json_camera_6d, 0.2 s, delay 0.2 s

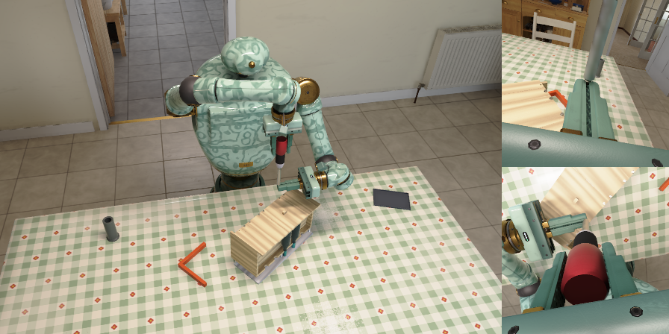R 93 -54 1366, 0 76 65, -98 12 -15, 36. L 101 67 1477, -98 16 -10, -18 -66 73, 1. Base. Camera 1318, 1 -74 -67
{"right": {"position": [0.093, -0.054, 1.366], "rotation": [0.193, 0.637, -0.746, -0.981, 0.125, -0.148], "gripper": 0.036}, "left": {"position": [0.101, 0.067, 1.477], "rotation": [-0.054, -0.737, -0.674, -0.180, -0.657, 0.732], "gripper": 0.001}, "base": [0.000, 0.000, 0.000]}

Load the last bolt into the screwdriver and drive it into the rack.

{"right": {"position": [0.093, -0.052, 1.368], "rotation": [0.194, 0.638, -0.745, -0.981, 0.122, -0.151], "gripper": 0.000}, "left": {"position": [0.102, 0.063, 1.473], "rotation": [-0.045, -0.740, -0.672, -0.180, -0.655, 0.734], "gripper": 0.000}, "base": [0.000, 0.000, 0.000]}
